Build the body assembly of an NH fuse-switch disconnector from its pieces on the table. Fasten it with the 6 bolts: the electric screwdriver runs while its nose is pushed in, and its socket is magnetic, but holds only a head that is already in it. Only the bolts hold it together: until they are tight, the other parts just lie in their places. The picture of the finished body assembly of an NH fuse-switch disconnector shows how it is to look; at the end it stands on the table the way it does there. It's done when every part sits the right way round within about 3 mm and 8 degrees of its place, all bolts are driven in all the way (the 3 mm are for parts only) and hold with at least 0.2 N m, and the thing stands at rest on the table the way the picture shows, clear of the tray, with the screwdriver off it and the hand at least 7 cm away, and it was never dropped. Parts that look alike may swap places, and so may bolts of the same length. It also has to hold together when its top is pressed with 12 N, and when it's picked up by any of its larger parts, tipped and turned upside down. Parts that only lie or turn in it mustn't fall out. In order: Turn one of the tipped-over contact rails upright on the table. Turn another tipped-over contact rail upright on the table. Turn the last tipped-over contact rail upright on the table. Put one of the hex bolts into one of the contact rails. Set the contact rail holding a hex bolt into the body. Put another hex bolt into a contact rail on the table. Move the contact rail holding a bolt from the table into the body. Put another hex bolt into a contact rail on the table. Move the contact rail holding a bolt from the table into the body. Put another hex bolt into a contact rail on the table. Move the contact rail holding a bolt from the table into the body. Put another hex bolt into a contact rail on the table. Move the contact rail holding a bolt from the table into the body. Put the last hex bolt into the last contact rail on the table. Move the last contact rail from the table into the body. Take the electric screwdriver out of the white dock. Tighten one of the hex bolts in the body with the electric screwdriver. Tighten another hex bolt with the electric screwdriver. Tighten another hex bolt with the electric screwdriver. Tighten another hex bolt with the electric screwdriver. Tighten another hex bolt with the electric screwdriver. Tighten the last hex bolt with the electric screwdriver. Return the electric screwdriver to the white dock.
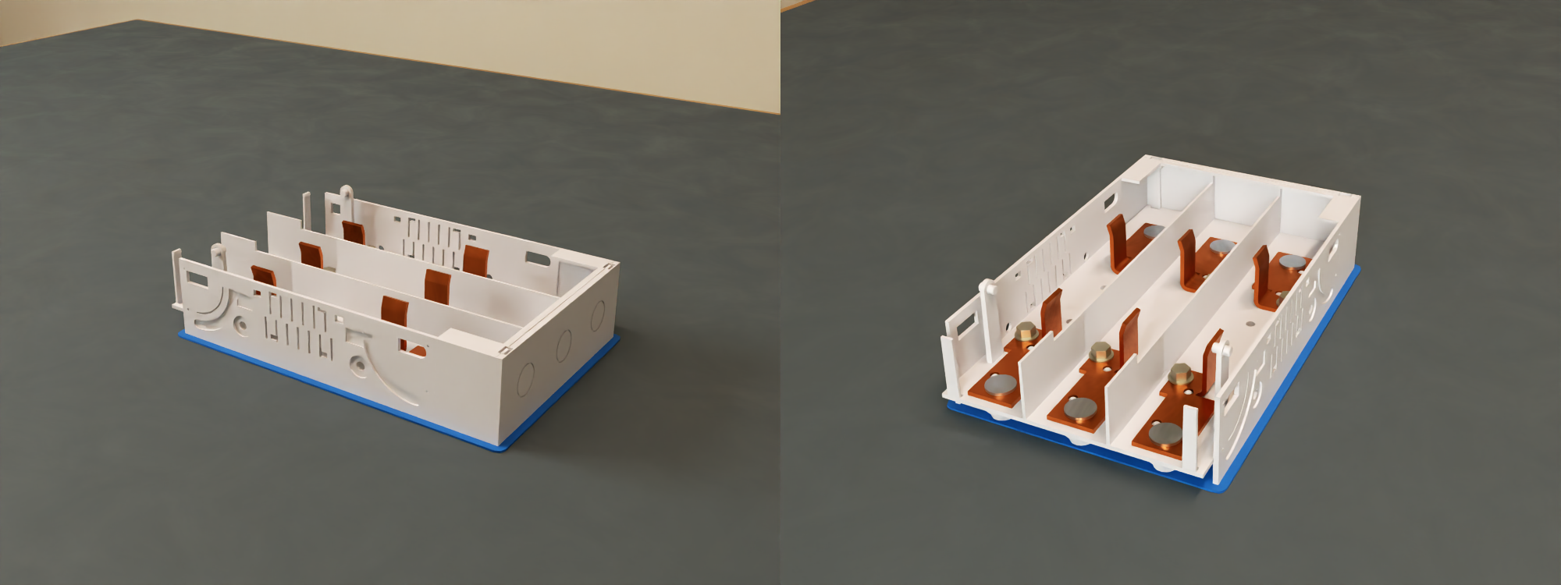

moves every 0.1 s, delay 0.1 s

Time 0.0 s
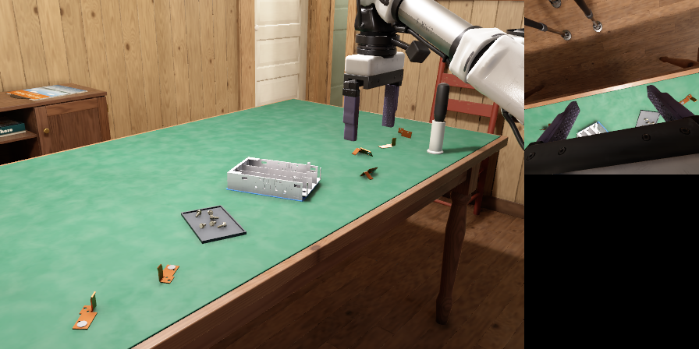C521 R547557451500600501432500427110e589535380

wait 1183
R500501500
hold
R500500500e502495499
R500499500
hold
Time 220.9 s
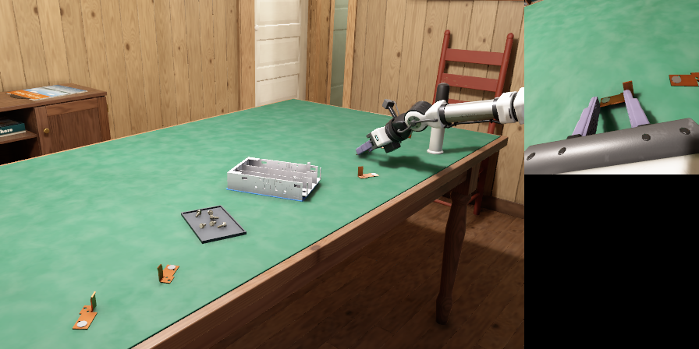C521 R578613602452561564579498561039e672551510

R500505499
hold
hold
hold
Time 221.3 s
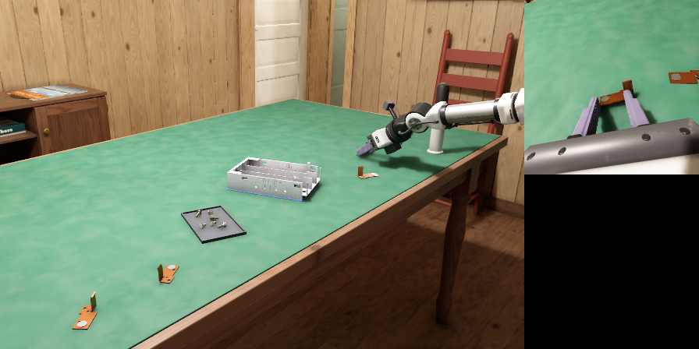C521 R578614602453561564579498561039e672551510

hold
hold
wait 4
R499503500499500500514
R499503500499500500510
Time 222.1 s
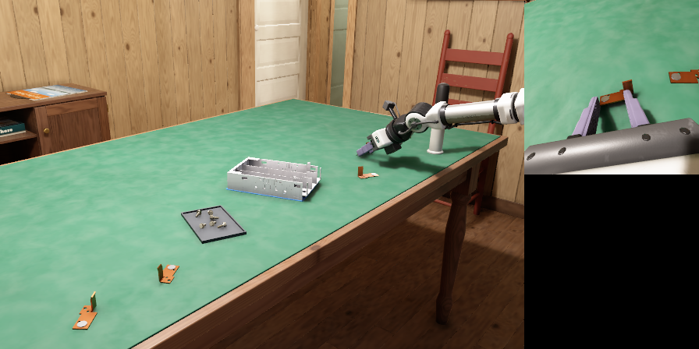C521 R578614602453561564579498561039e672551510

hold
hold
hold
Re495492499
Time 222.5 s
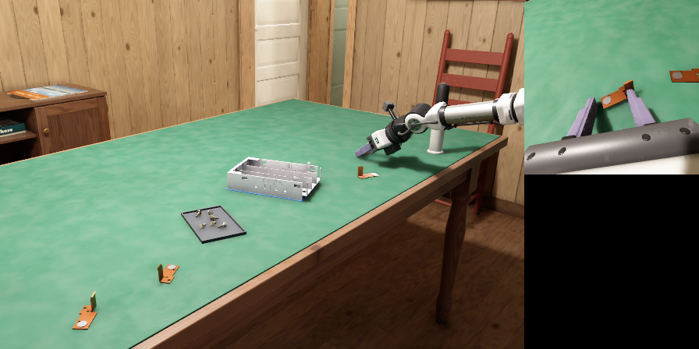C521 R578615602453562563579498561049e672551510

Re490484498
R500500500e488480498
Re489482498
R502498498
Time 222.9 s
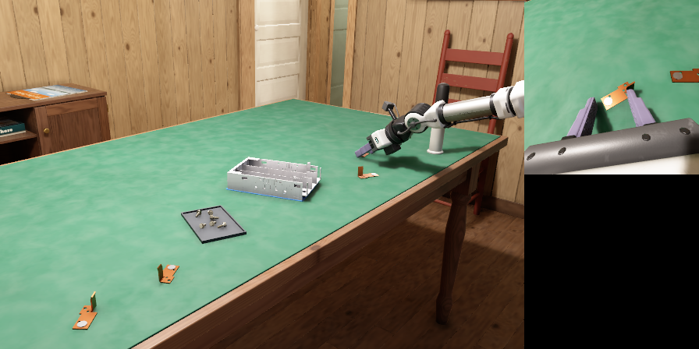C521 R578615602453562563579499561049e669545509

R504495496
R505489494
R505485493
R505481493
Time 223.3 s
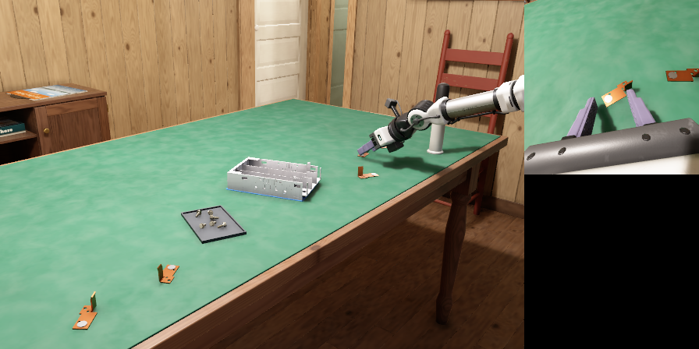C521 R579612600453562563579498561049e669541508

R504480495e502478494
R503485498
R502491499
R501495500
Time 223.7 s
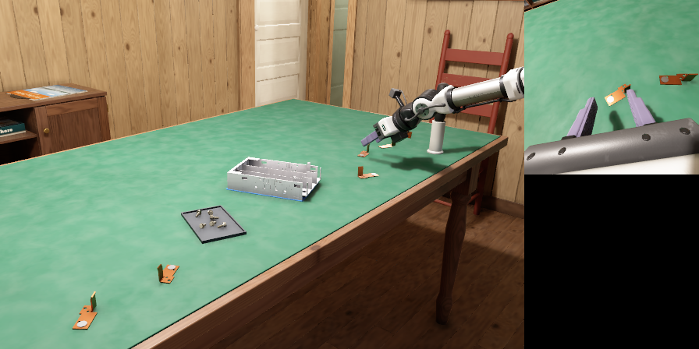C521 R581605598453562563579499561049e670534505

hold
hold
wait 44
R499499501499501500503
R498496505498501501500
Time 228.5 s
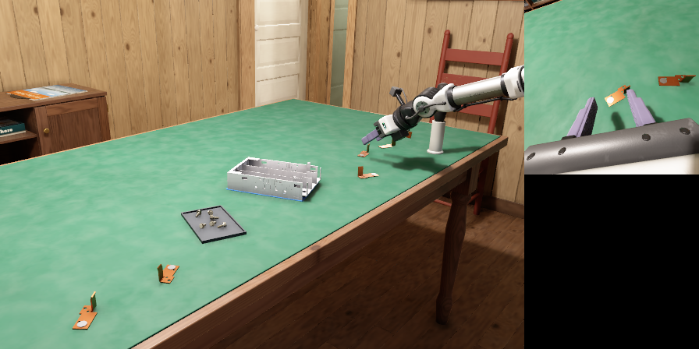C521 R581604598453562563579498561049e671533505

R497493512495502503511
R497487522491504504500
R495481530487506506510
R495476535485507507500
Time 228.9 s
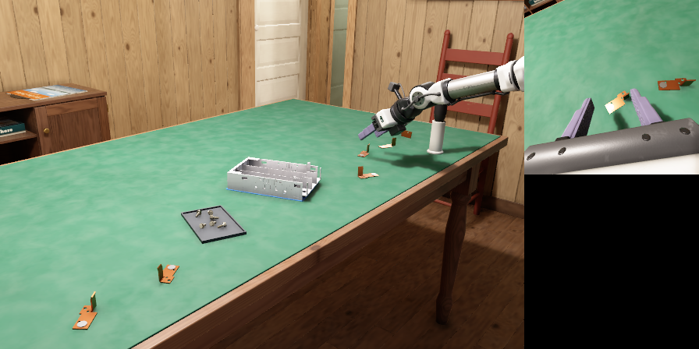C521 R580600603453565560582506558060e666531507

R496474537483507507506
R500478538481508507500
R505485537480510508500
R513492534478512508500
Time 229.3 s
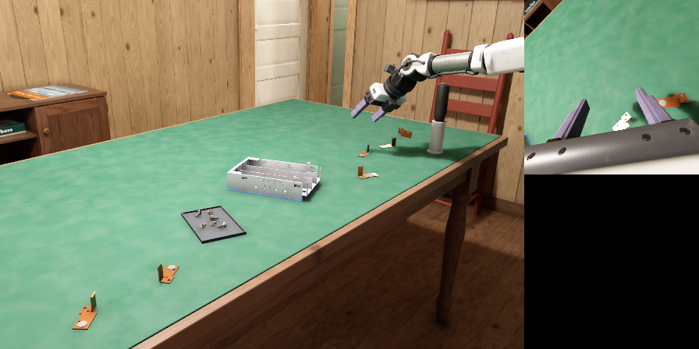C521 R579590619452574548586527544076e651527515

R519497531476513507500
R521499530475513506500
R523501530475514505504
R523502529475515504500
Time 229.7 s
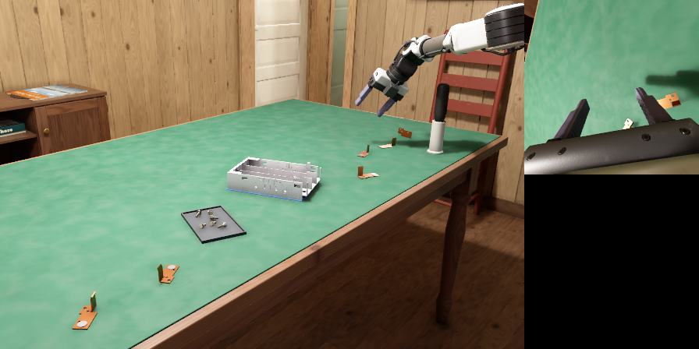C521 R586588633451582529587547514076e634517530

R523502529474515503500
R523502529474515502500
R524502529475515501497
R524502528475515500500
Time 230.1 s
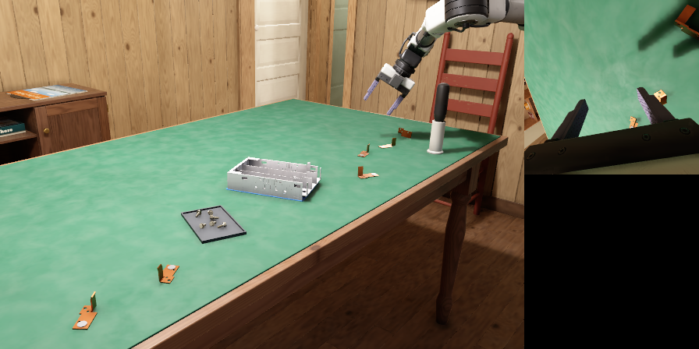C521 R596589645451587508583550475080e619506556

R526503526475515498500
R529508521477514497508
R532513515478513497500
R535521508480512497500
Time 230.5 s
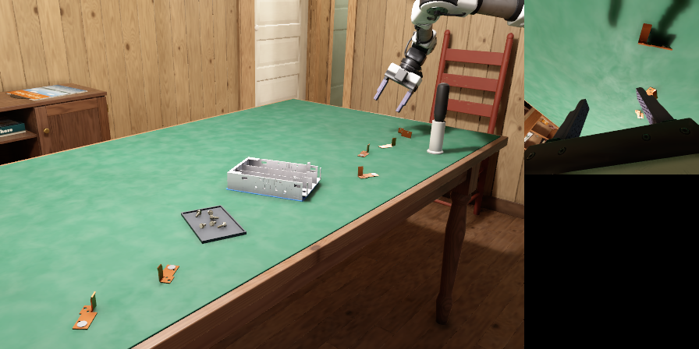C521 R607591656452587487574533442077e614502585

R537526503482511496500
R535526502484509496500
R531522502486508496500
R522516501490506497500
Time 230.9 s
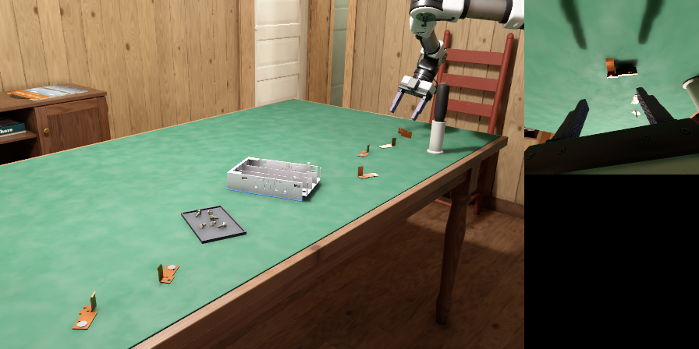C521 R622601659453583472564510424078e615507605

R513510500494503498500
R506504499
R502501500499500500500
hold
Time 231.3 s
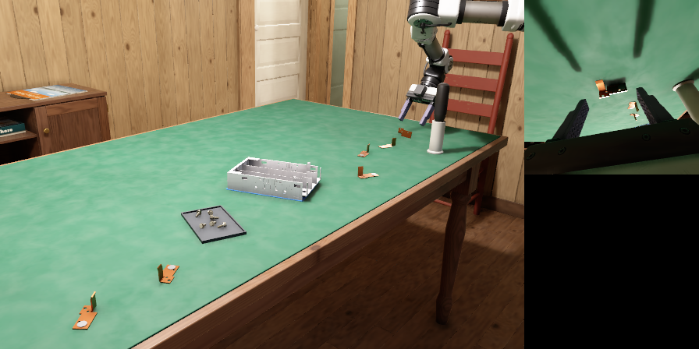C521 R629606659453581465560500420078e616511613

hold
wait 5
R500500500500500500497
R499503499500500500496
R496507497500500500508
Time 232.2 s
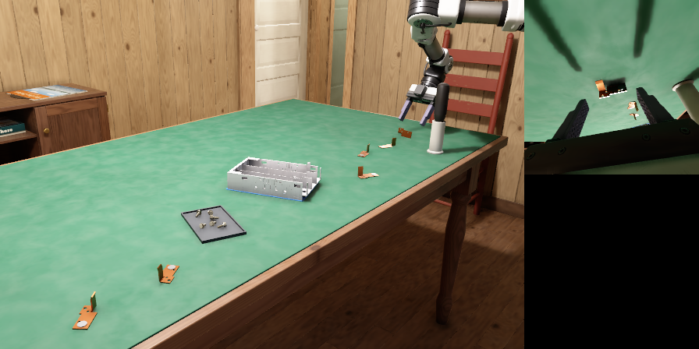C521 R629606659453581465560500420078e616512613

R494512495
R492515493500500500497
R492514493
R494512494
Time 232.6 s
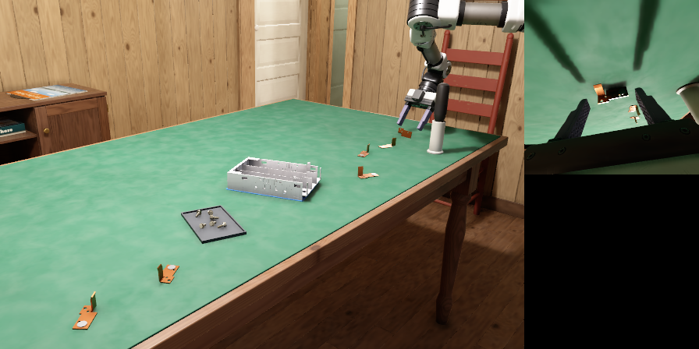C521 R627610657453581465560500420074e616514612

R495509497
R497506498
R498503499500500500497
hold
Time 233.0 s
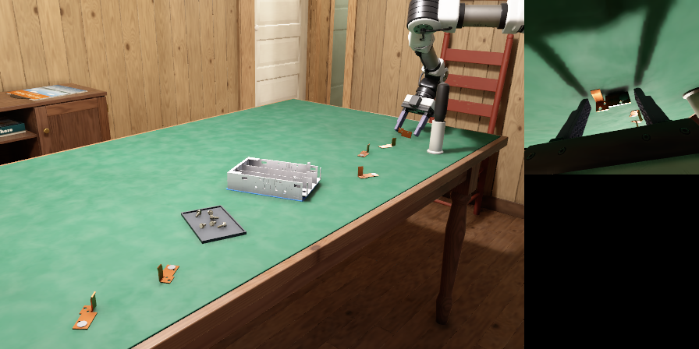C521 R624614655453581465560500420071e615516611

R500500500501500500497
hold
hold
hold
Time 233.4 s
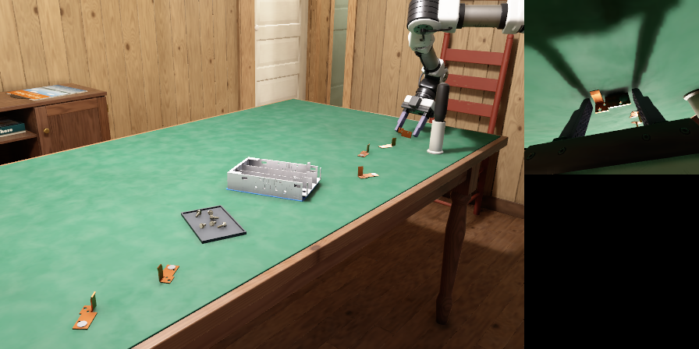C521 R624615655453581466560501420065e615516611

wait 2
R500500500500500500503
hold
R500500500500500500496
hold
R500500500500500500496
R500500500500500500496
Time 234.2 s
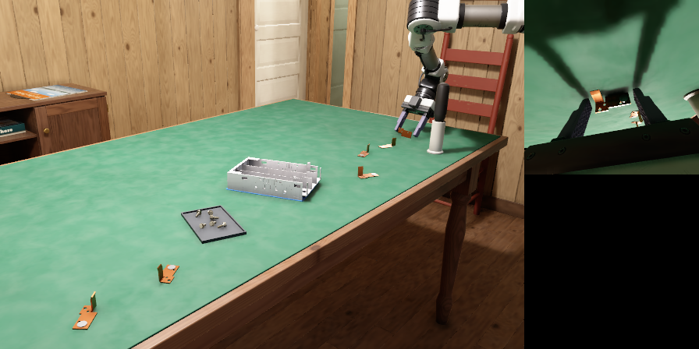C521 R624615655453581466560501420064e615516611

R500500500500500500496
hold
R500500500500500500496
R500500500500500500496
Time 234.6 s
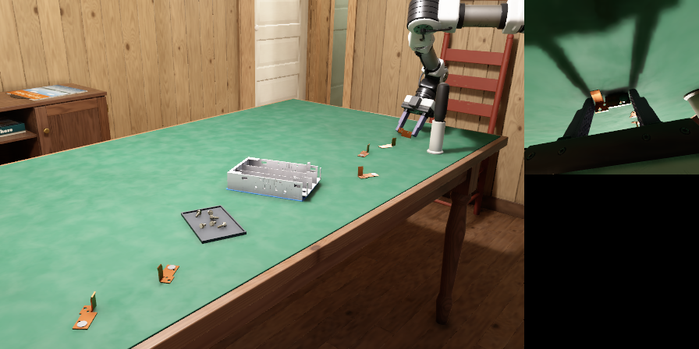C521 R624615655453581466560501420057e615516611

hold
R500500500500500500496
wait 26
R500497500
R499492500
R500487500500501499500
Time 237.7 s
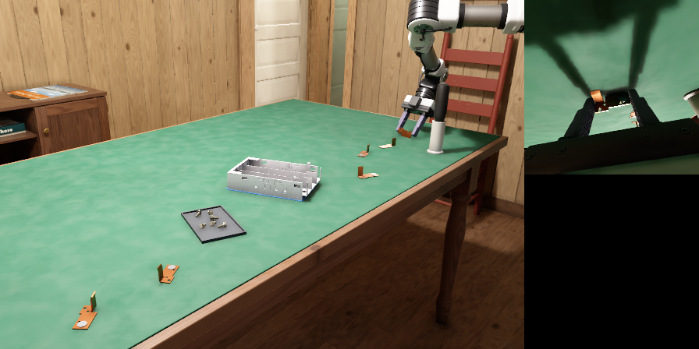C521 R624614655453581466560501420055e615515610

R501484500500501497500
R501485500501501492500
R500489499502502488500
R500495499504503483500
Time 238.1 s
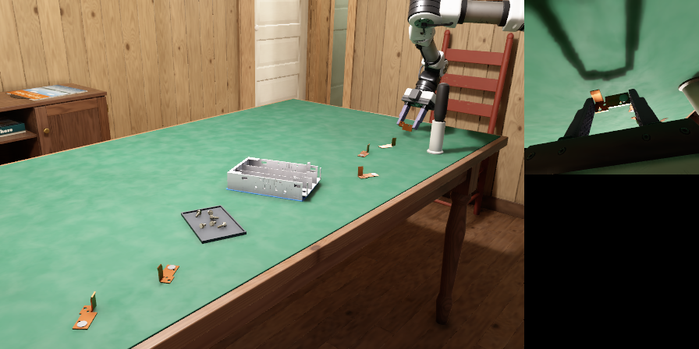C521 R624608655457584467559498419055e615511607

R500501500505505480500
R500503500505505478500e496509464
R500503500506505478500
R500503500507505478500
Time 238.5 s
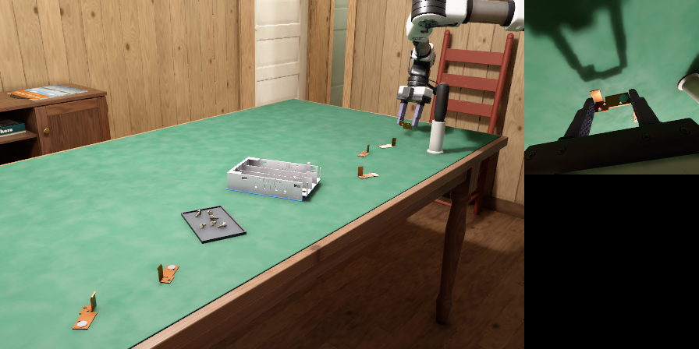C521 R625608655485596476550486414055e613512589

R500502500507506478500
R500501499508506479500
R500501499508505479500
R500501500509505479500
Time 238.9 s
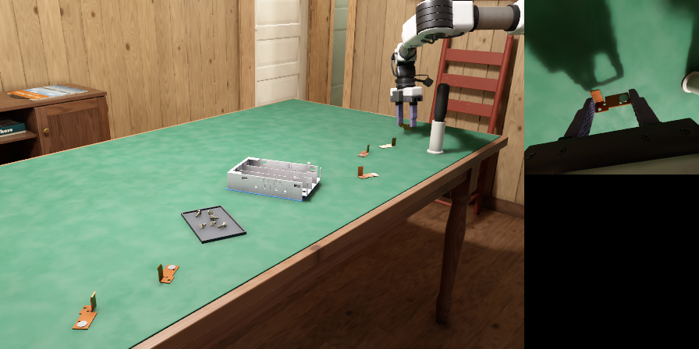C521 R624608655511598485539482409055e613517580

R500500501509505479500
R500500500510505479500
R500499499510505480500
R501499499511505480500
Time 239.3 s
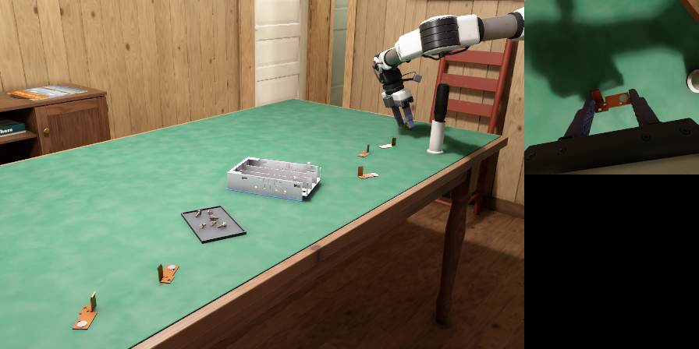C521 R624608655541591497526485405055e615528572

R501499500511505480500
R500499500510504481500
R500499499510503483500
R500499499508502488500
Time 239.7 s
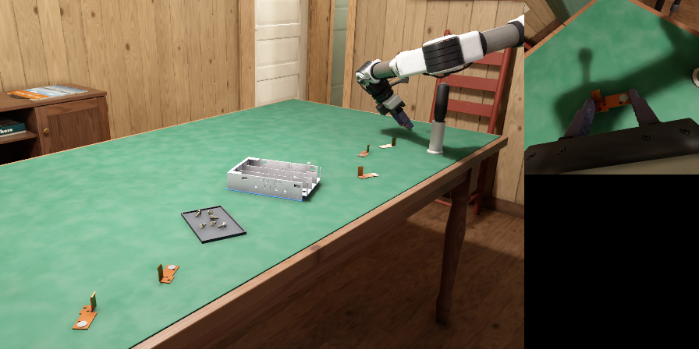C521 R625608655566575506516494402055e617539570

R500499500505502492500
R500499500503501496500
R500500500501500498500
R500500500
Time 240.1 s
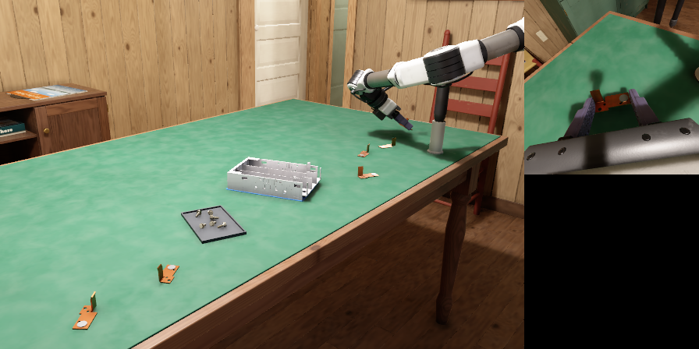C521 R625607655576565511513501401055e619545570

hold
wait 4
R500501500500500500508
R500505500
R500510500499500500500
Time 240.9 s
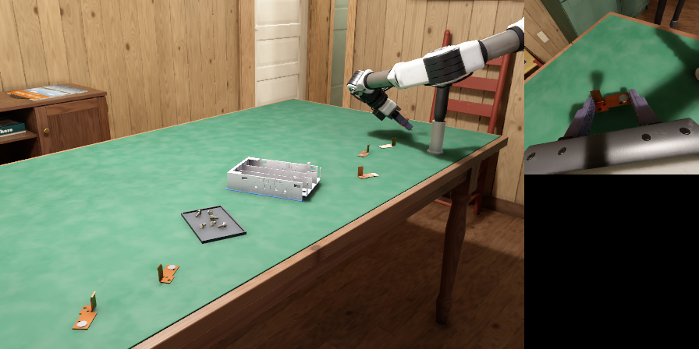C521 R625608655576564511514501401055e619545570

R500515500
R500517500499500500500
R501512500499500500500
R500506500
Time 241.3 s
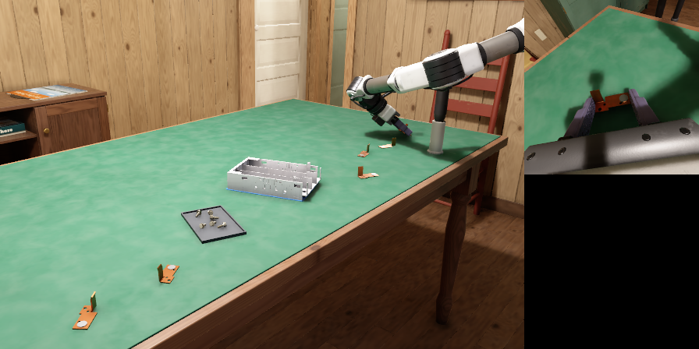C521 R625613655576564510514500401056e619548572

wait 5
R500500500500500500514
R500500500500500500510
hold
hold
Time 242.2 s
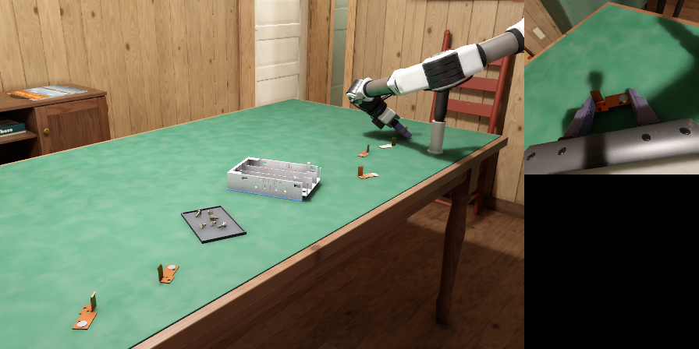C521 R625615655576564510514499401056e620548573

hold
hold
hold
R498498500
R495495499
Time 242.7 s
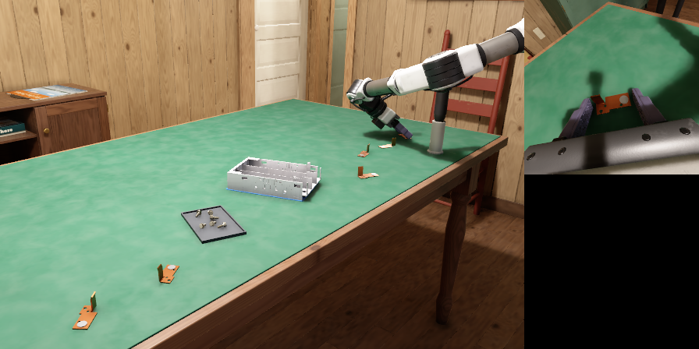C521 R625615655576564510514499401066e620548573

R492490499
R492484499
R493480499
R494479499
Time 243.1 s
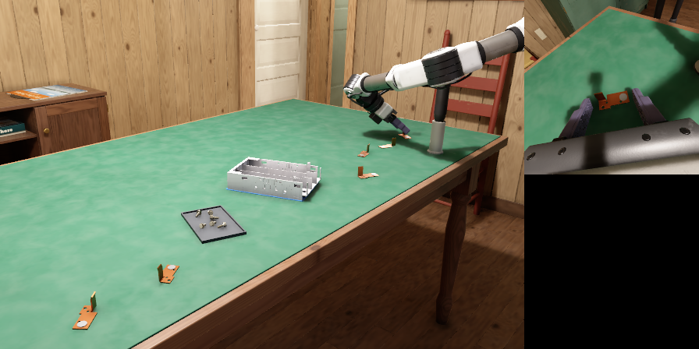C521 R621610654576564510514499401066e619546573

R496483500
R498489501
hold
R500499500
